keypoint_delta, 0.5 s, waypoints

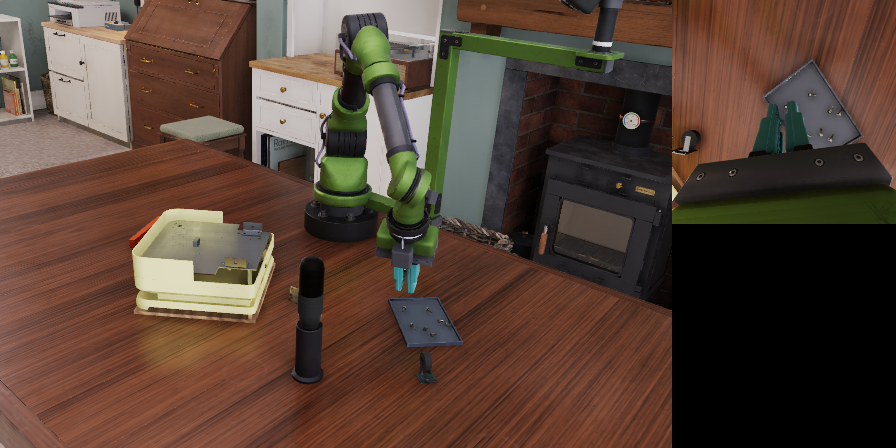R 151 540 1001, 10 95 31, 95 0 -31, 11. Camera 1362, 2 40 92, 100 -5 0

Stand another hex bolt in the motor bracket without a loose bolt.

R504543511500501499500501499
